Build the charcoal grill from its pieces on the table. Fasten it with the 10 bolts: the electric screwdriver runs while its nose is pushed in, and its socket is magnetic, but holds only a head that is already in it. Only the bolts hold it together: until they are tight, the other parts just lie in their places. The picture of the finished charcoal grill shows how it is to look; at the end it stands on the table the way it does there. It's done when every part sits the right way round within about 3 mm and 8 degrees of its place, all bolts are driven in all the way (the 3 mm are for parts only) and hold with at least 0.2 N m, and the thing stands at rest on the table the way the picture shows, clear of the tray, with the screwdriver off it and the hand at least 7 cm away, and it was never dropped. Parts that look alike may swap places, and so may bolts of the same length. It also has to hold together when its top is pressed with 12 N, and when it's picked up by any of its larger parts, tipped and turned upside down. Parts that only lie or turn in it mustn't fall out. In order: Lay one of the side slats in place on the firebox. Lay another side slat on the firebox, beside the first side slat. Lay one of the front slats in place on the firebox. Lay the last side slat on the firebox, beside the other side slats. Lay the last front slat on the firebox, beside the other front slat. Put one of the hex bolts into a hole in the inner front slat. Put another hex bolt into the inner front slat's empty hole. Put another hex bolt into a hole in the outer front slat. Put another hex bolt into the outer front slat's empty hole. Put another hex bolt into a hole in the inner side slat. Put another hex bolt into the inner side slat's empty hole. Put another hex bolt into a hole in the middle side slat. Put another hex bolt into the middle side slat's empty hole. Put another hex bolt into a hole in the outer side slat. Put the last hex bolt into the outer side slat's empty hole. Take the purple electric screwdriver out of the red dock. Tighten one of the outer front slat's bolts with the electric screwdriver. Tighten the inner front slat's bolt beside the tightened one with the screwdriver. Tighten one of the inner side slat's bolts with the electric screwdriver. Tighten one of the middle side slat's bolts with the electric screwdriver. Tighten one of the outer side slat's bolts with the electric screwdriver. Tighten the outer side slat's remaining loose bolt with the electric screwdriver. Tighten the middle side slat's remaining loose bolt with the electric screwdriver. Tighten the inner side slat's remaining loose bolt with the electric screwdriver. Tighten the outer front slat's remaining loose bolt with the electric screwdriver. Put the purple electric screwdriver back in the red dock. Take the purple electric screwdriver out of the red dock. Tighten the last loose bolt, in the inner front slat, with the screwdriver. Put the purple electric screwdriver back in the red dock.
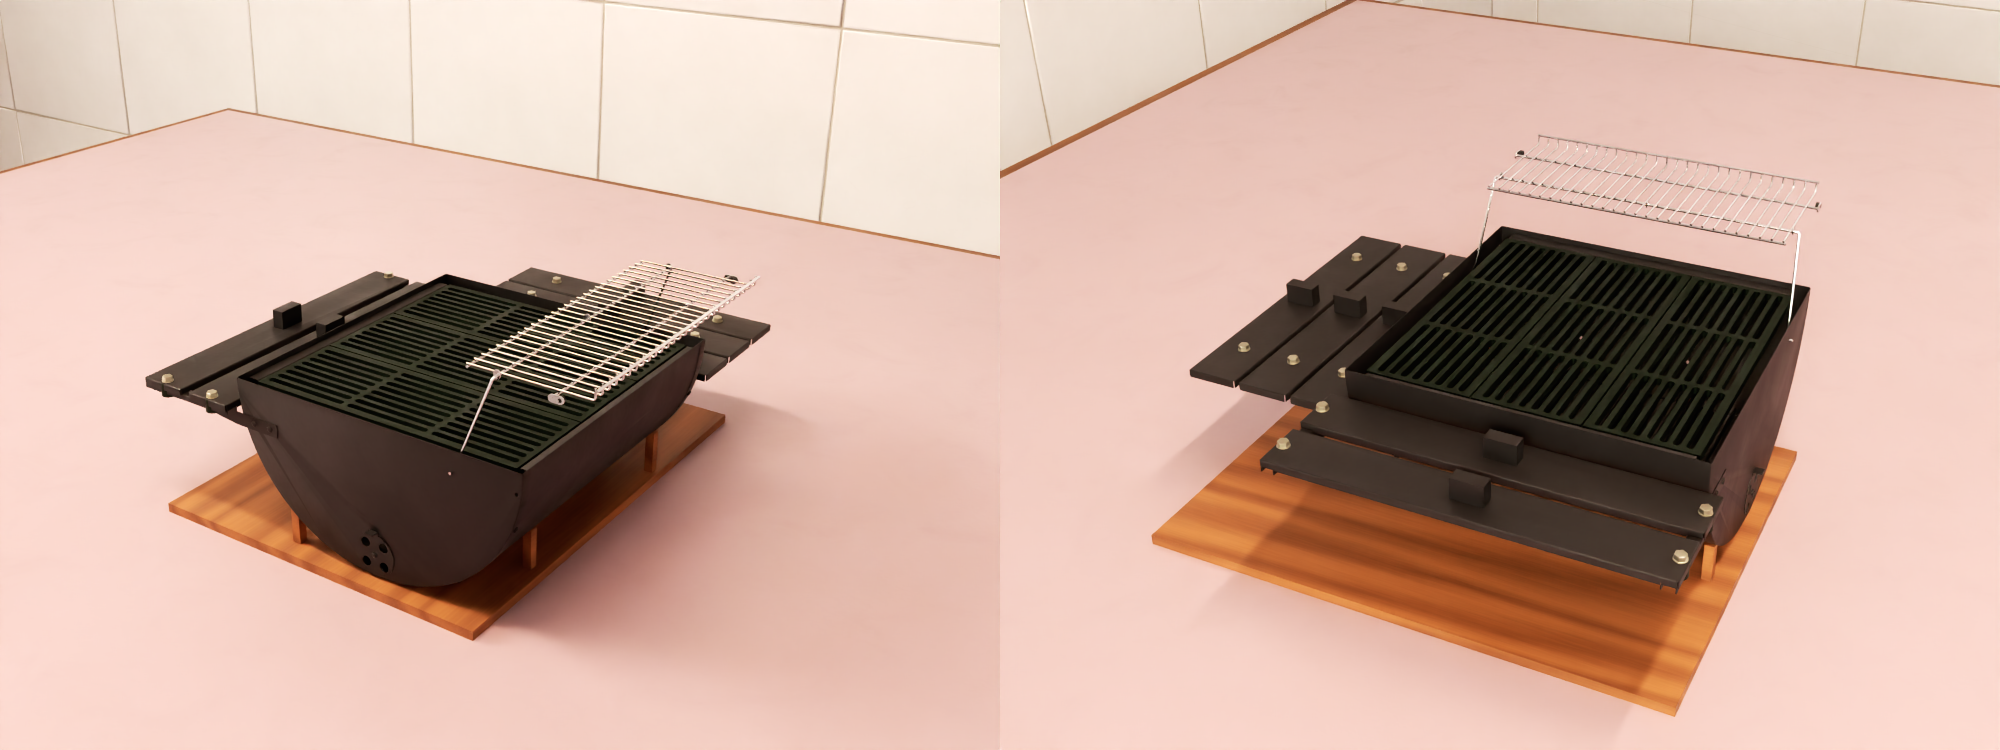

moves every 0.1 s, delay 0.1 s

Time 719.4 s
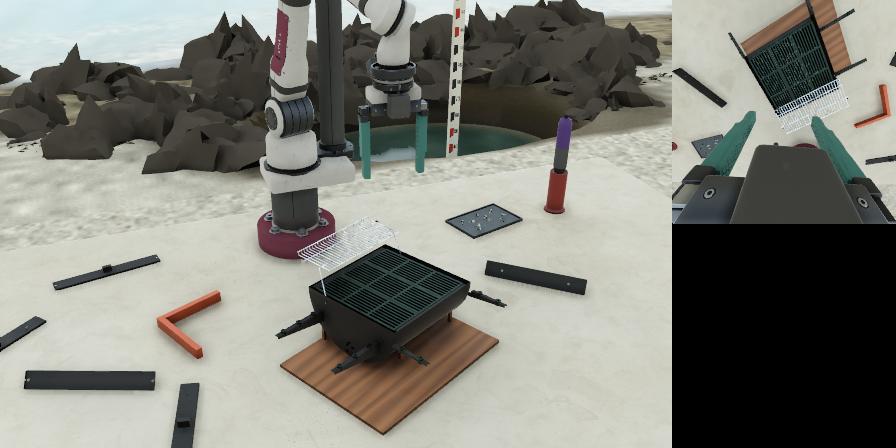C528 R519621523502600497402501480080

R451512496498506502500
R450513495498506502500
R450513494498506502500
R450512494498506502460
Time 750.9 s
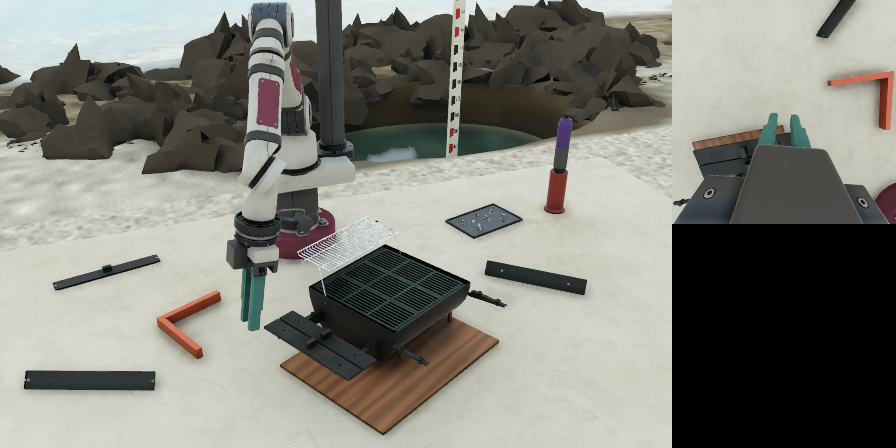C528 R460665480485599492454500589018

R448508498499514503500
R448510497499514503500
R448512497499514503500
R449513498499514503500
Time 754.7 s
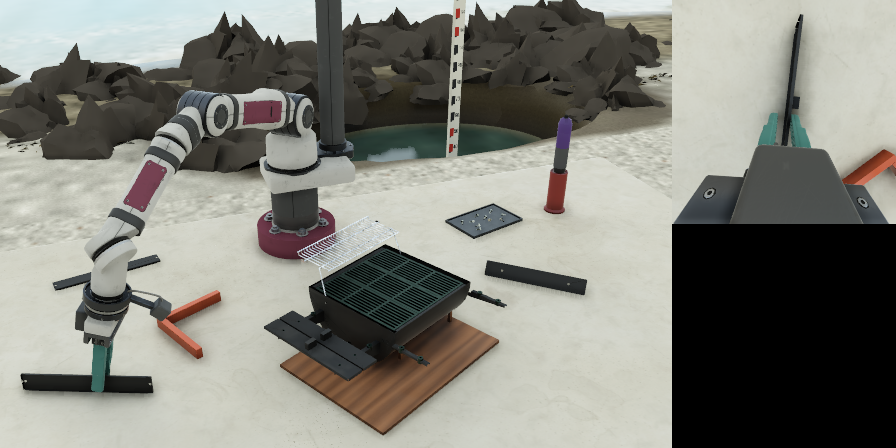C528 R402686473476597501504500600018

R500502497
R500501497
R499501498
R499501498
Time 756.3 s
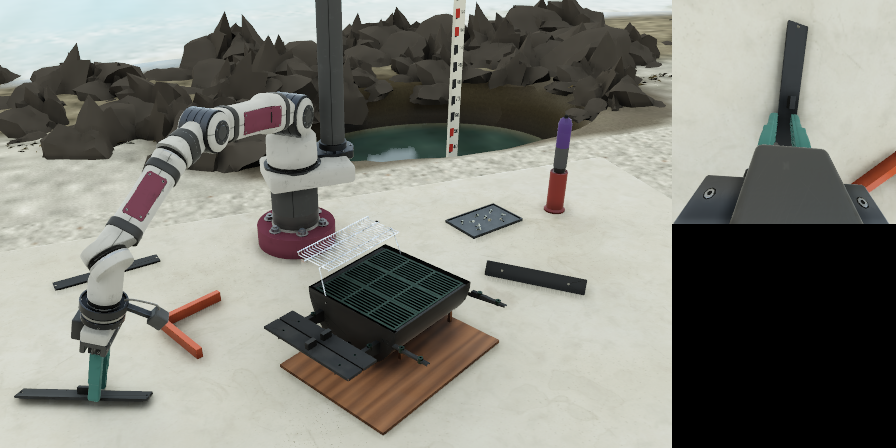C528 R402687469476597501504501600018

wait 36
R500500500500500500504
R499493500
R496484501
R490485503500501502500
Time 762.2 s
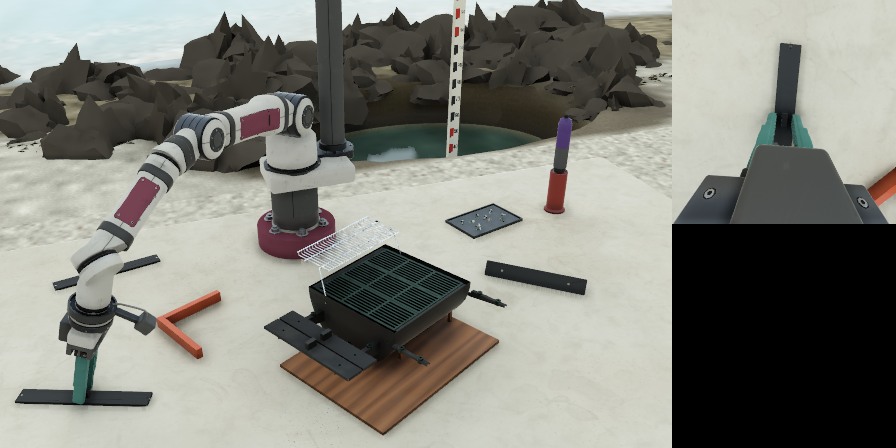C528 R396689470472596501507501600022

hold
hold
hold
hold
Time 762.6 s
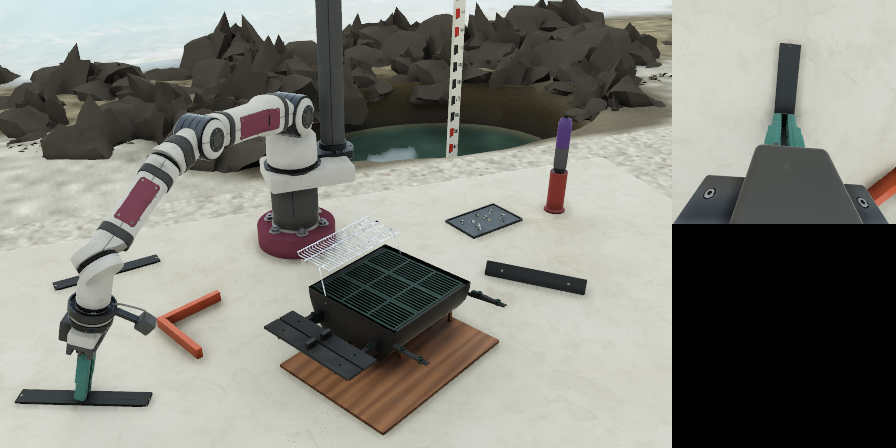C528 R396689470472596501507501600007

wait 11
R500496500
R502487500
R507479501500499500500
R516476502500497500500
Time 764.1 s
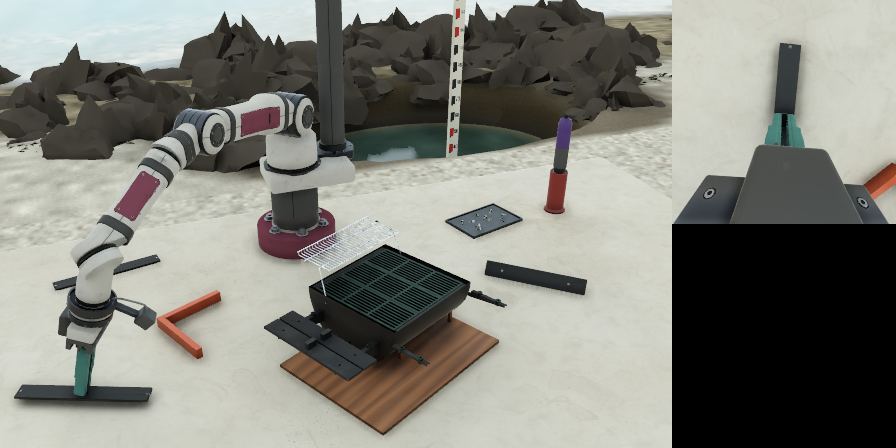C528 R396685470472596501506501600007

R526476502501496500500
R537477502501494499500
R545478502501493499500
R549480504501493499500
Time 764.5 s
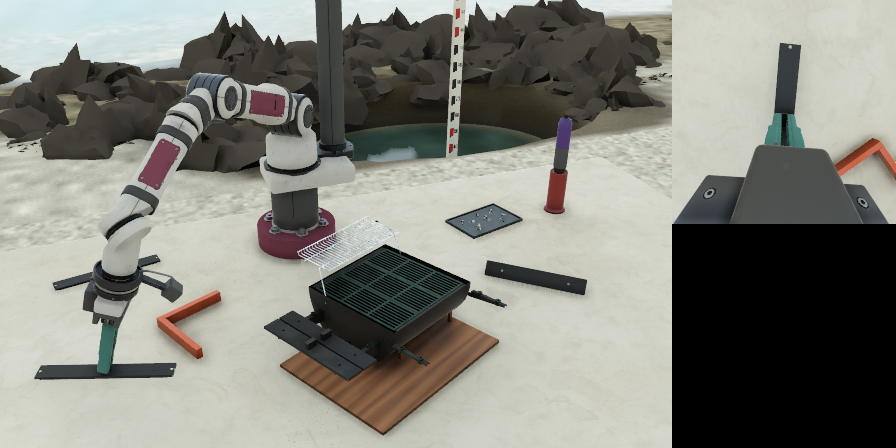C528 R409675470472596498499501600007

R550483505501492499500
R549485505501492499500
R550486505501492499500
R550486505501492499500
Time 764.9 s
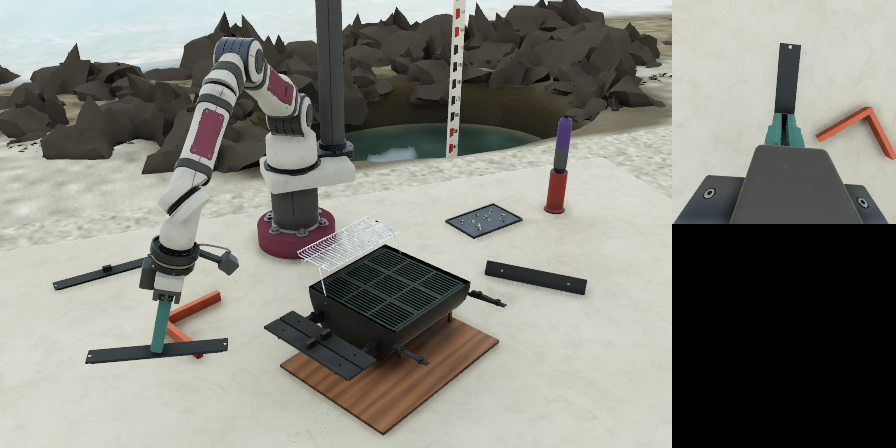C528 R431667472472596495487501599007

R549487504501492499500
R550488504500492499500
R552489504500492499500
R554490504501492499500
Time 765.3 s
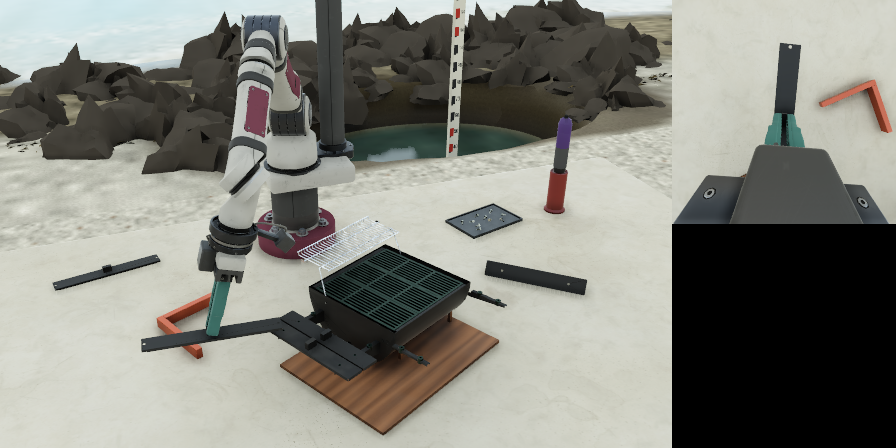C528 R452662474473596492475501597007

R554490504501491499500
R553490504500491499500
R552492503500492499500
R552493502501492499500
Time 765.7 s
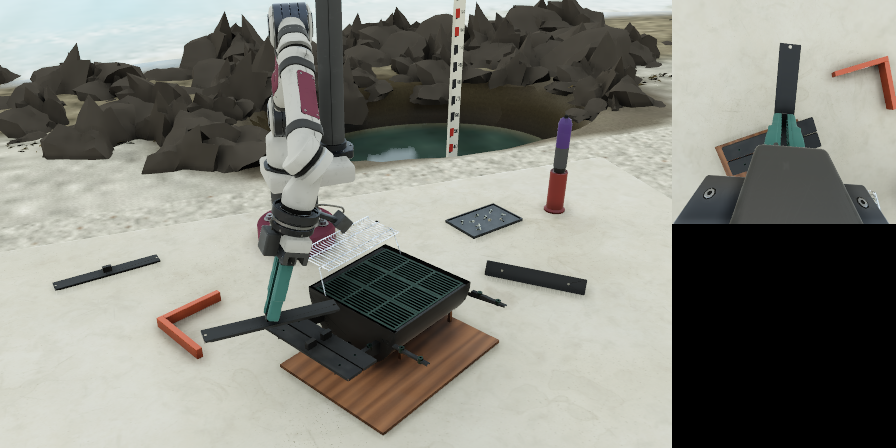C528 R475657476474596488462501593007

R553494502501491499500
R553494503500491499500
R553495504500491499500
R553496505500491499500
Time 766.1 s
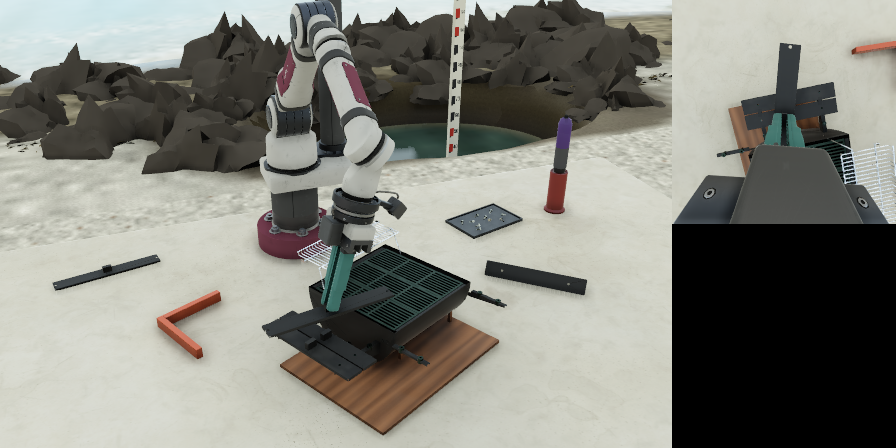C528 R498654477476596486451501587007

R553498505500492499500
R553499505500492499500
R551501505500491499500
R549504505500491499500
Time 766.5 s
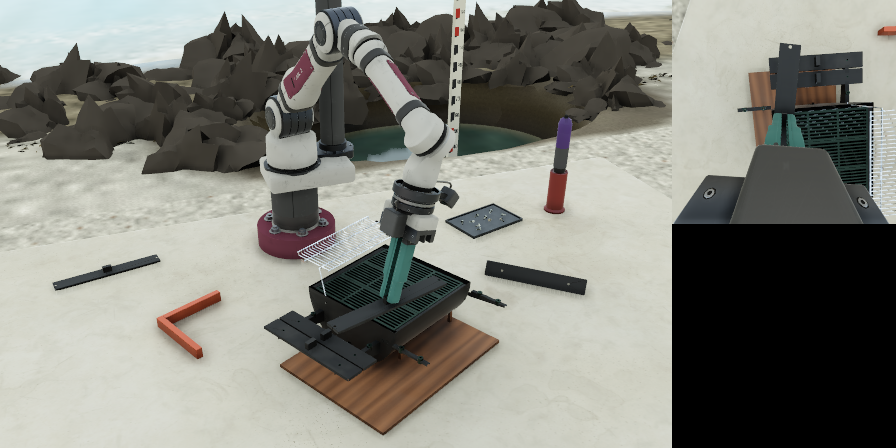C528 R520653480477596483440500580007

R547506504500492499500
R543509503500493499500
R536514502500494499500
R528518502500496499500
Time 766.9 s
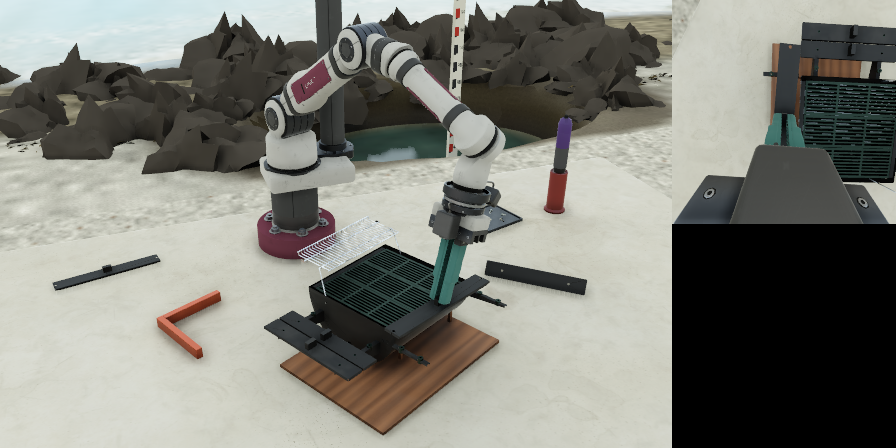C528 R539656482479596481432500573007

R519520501500497499500
R511519500
R505515500
R502508500
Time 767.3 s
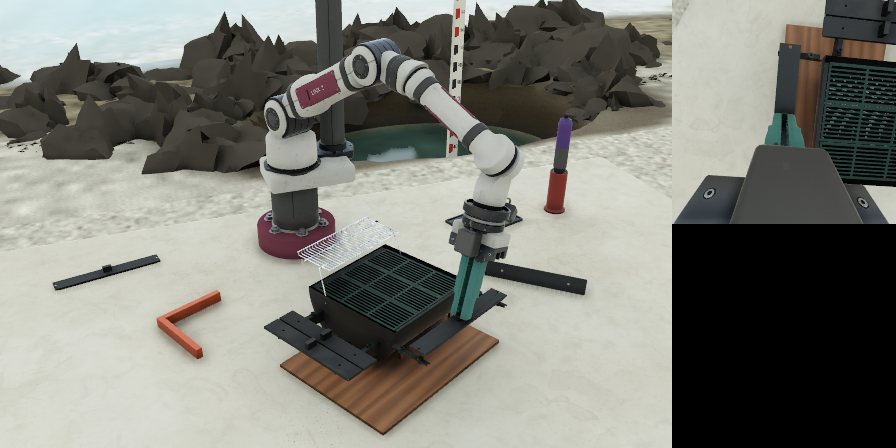C528 R546664482481596480429500571007

hold
hold
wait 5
R500502500
R501504501
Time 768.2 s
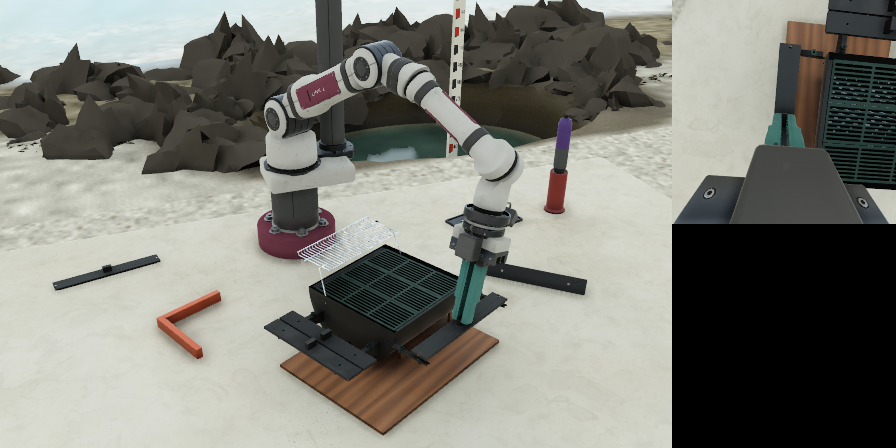C528 R546666482481596480429501571007

R501504500
hold
R500502500
R499502500
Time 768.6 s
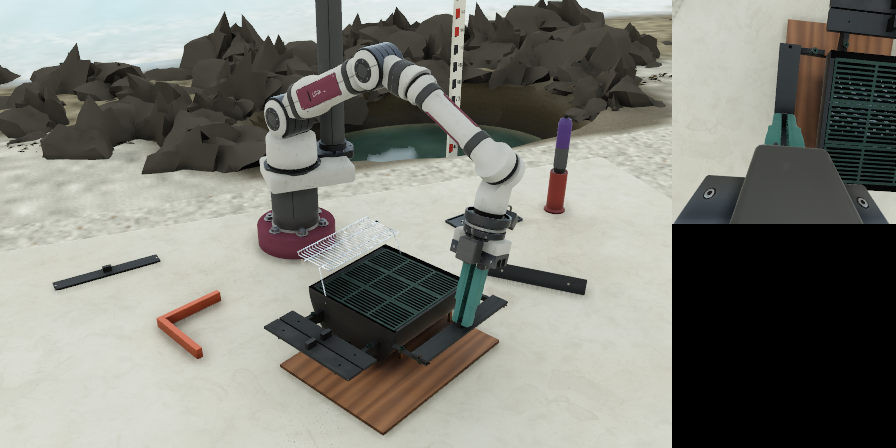C528 R546667482481596480429500571007

hold
R499500499
R500501499
R501501499
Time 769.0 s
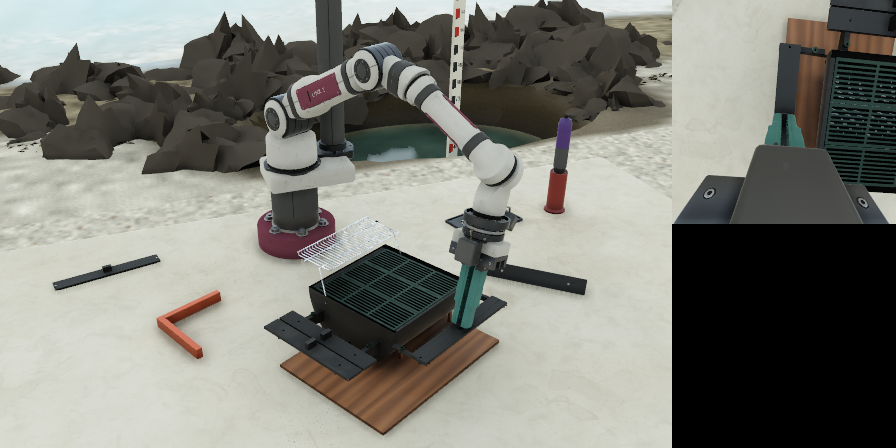C528 R546668482481596480429500571007

hold
R500501500
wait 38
R500501500500500500514
R500501500500500500508
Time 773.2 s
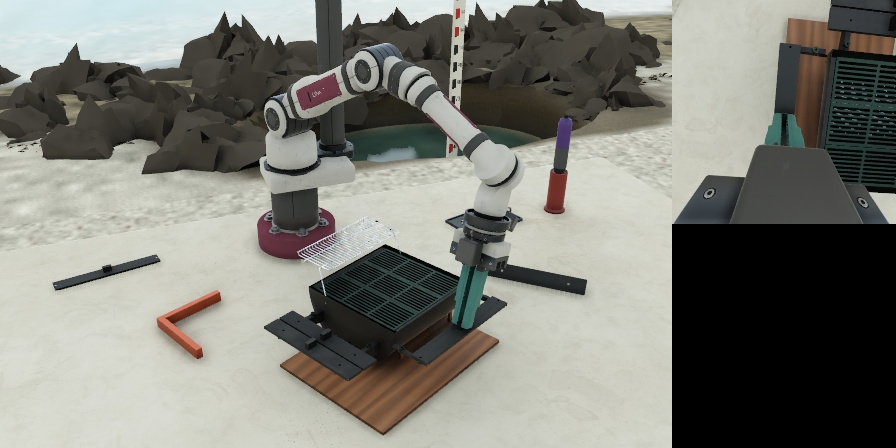C528 R546668482481596480429500571007

hold
hold
hold
R500494500500499500500
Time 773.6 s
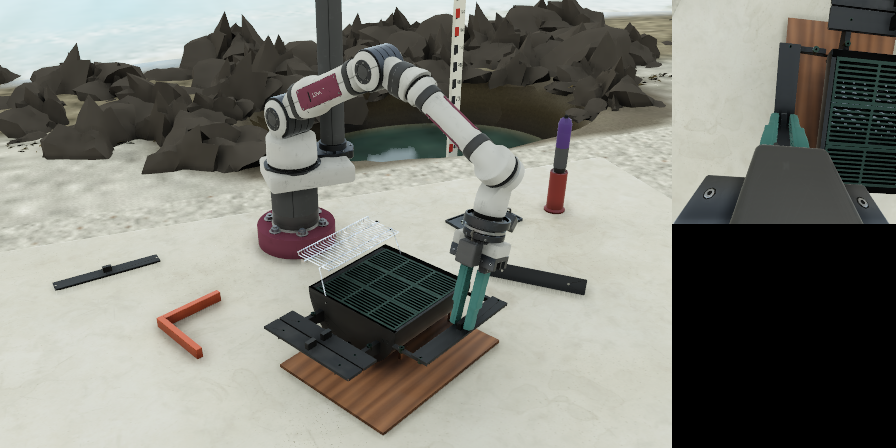C528 R546668482481596480429500571015

R501486502500498500500
R505483509501493501500
R511485519502486503500
R517490528503480504500
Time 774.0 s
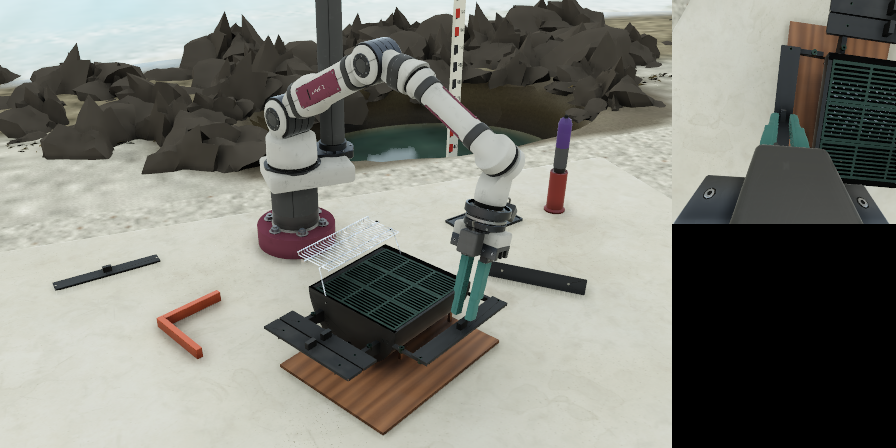C528 R547663484481596480426500567015

R520494534504476505503
R522497537505473505500
R524499538505472505500
R525501538505472505500
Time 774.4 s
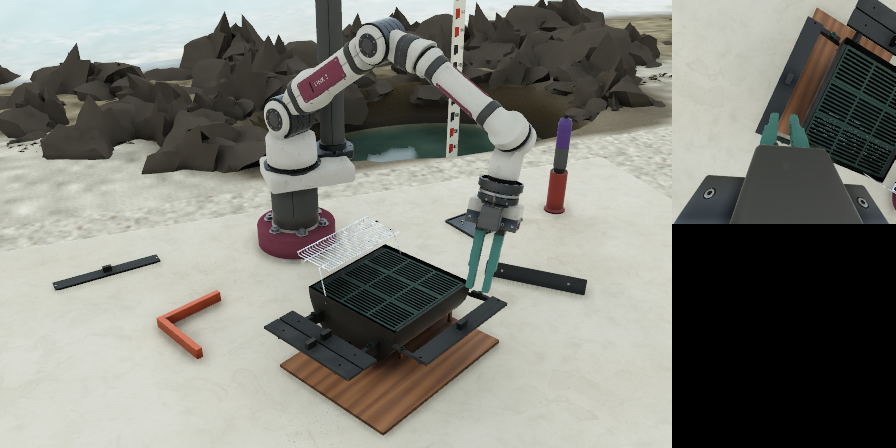C528 R555660497482596478407492537018

R524503539505471505500
R524505539505471505500
R524507538505471505500
R523508537505472505500
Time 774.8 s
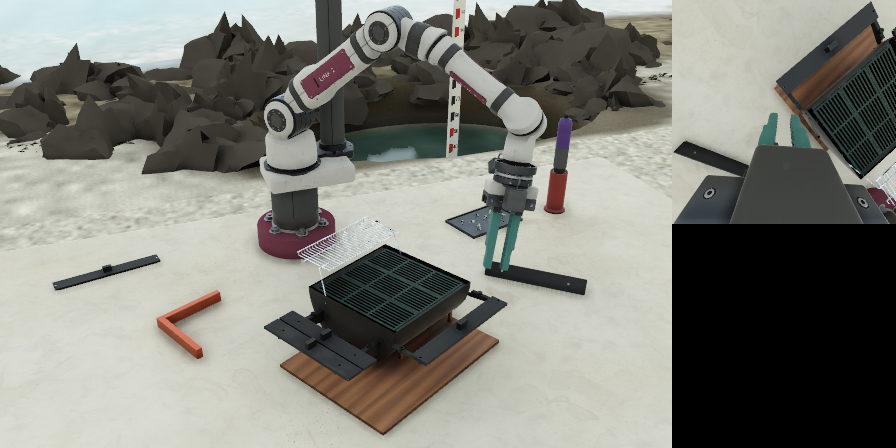C528 R566661514485596476402483494018

R522509536505472506500
R522511536505472505500
R522512536505472505500
R522513535505473505500
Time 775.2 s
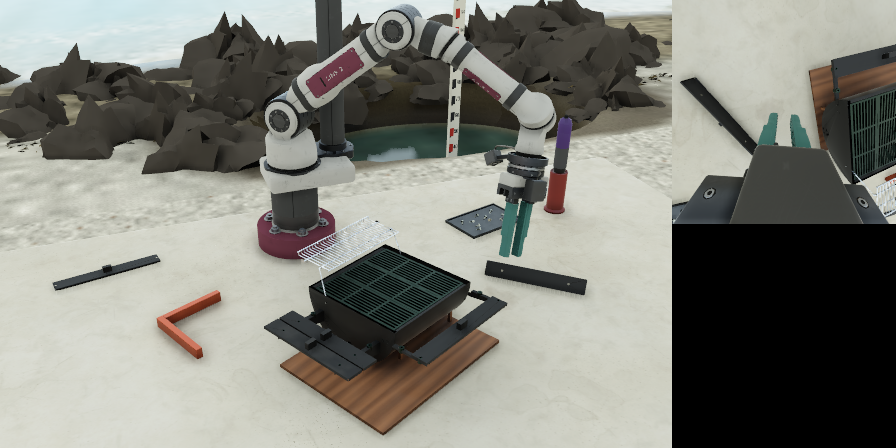C528 R576665530487596476415477452018

R521515532504474504500
R519517529504477503500
R516518524504480503500
R512518518503484502500
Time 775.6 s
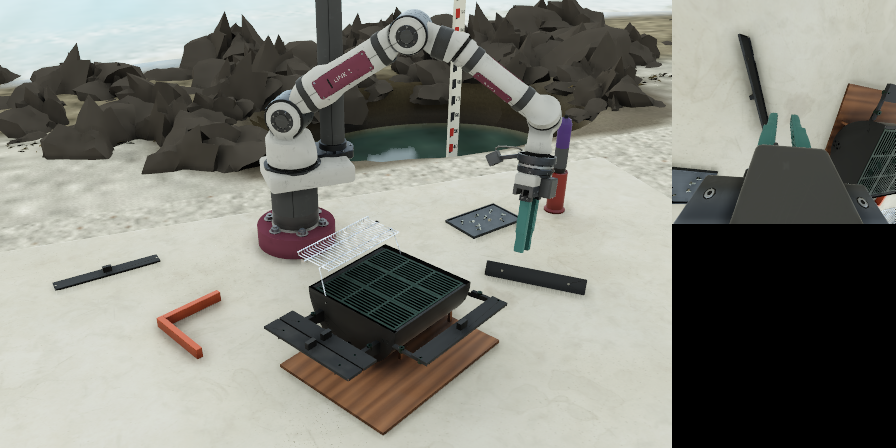C528 R585671544489597477442475423018

R508519513502488501500
R504519506501493501500
R501517500501497501500
R500511499
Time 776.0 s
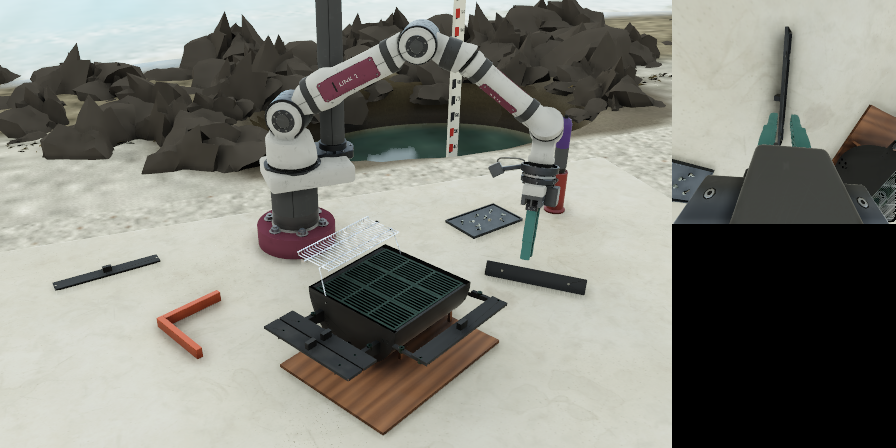C528 R588680550490597478458476412018

R500505499
R500501499500500499500
hold
hold
